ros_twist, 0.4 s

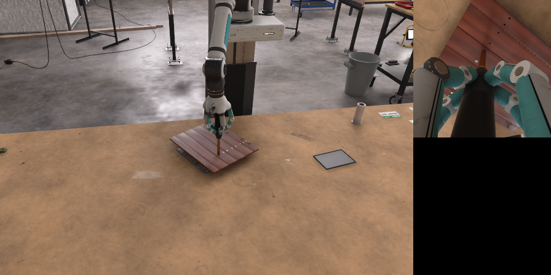R 668 -204 169, 1 6 -100, -97 -22 -3, 25, tips 0 -23 145, 18 -7 143, 11 14 144, -12 17 144, -24 -5 145. Base. Camera 1743 -397 864, -82 11 -56, 14 99 0

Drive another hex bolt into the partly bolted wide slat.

twist: {linear: {x: -0.003, y: 0.000, z: -0.006}, angular: {x: 0.00, y: 0.00, z: 0.00}}
gripper: {position: 0.011}
thumb: {thumb_x: 0.000, thumb_y: 0.000, thumb_z: 0.000}
index: {index_x: 0.000, index_y: 0.000, index_z: 0.000}
middle: {middle_x: 0.000, middle_y: 0.000, middle_z: 0.000}
ring: {ring_x: 0.000, ring_y: 0.000, ring_z: 0.000}
little: {little_x: 0.000, little_y: 0.000, little_z: 0.000}
cmd_vel: {linear: {x: 0.000, y: 0.000}, angular: {z: 0.000}}
